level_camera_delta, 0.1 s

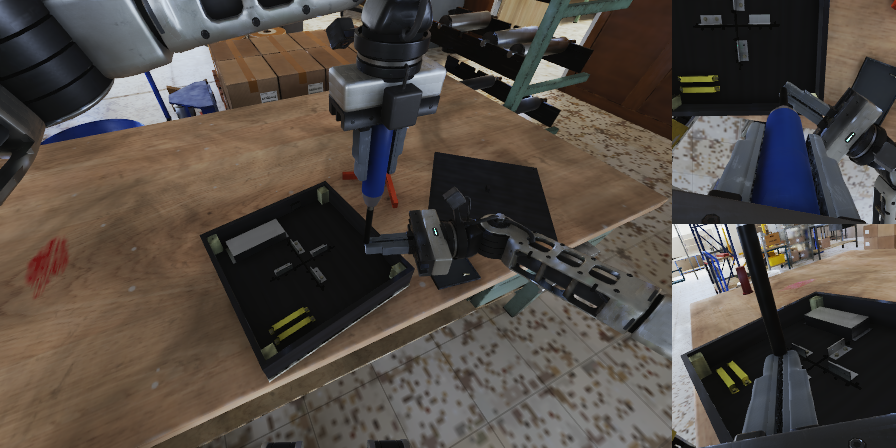R 63 396 303, -99 11 -1, -1 1 100, 2. L 52 226 305, 0 100 0, 94 0 35, 31. Base. Head -1 48. Camera 1272, 0 75 67, 100 0 0

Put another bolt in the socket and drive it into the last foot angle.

R499497500500500501498 L500502500500500500469 B500500500
